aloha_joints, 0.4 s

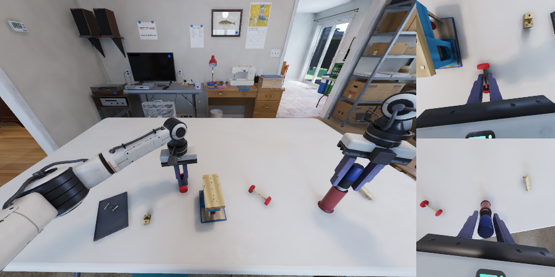R joints 109 70 -103 91 -84 95 41, 455 -439 137, 0 0 -100, -35 -94 0, 45. L joints 73 17 -70 68 69 -97 56, 557 107 22, 0 0 -100, -15 99 0, 15. Torso joints 269. Base. Camera 159 0 499, 84 0 -54, 0 -100 0
[1.271, 0.295, -1.223, 1.194, 1.207, -1.695, 0.980, 0.12, 1.904, 1.224, -1.803, 1.597, -1.462, 1.650, 0.722, 0.35, 0.269, 0.000, 0.000, 0.000]

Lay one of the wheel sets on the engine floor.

[1.273, 0.295, -1.221, 1.195, 1.208, -1.699, 0.981, 0.12, 1.909, 1.223, -1.800, 1.596, -1.460, 1.657, 0.723, 0.41, 0.269, 0.000, 0.000, 0.000]
